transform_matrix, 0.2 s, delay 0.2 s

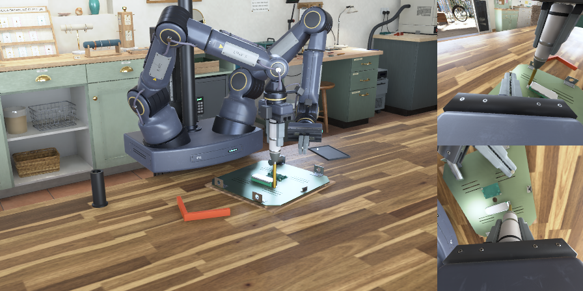R 437 44 171, 0 1 -100, 100 0 0, 35. L 443 152 123, 67 -67 -32, -71 -71 -1, 2. Base. Camera 1546 -836 614, -81 50 -31, 53 85 -2
right matrix: -0.004 1.000 0.002 0.437 1.000 0.004 0.009 0.044 0.009 0.002 -1.000 0.171; gripper: 0.035
left matrix: 0.221 -0.709 0.670 0.443 -0.237 -0.705 -0.668 0.152 0.946 -0.011 -0.324 0.123; gripper: 0.002
base: 0.000 0.000 0.000

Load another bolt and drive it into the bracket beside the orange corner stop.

right matrix: -0.002 1.000 0.000 0.437 1.000 0.002 0.007 0.044 0.007 0.000 -1.000 0.168; gripper: 0.000
left matrix: 0.220 -0.709 0.670 0.444 -0.233 -0.705 -0.670 0.149 0.947 -0.009 -0.320 0.122; gripper: 0.000
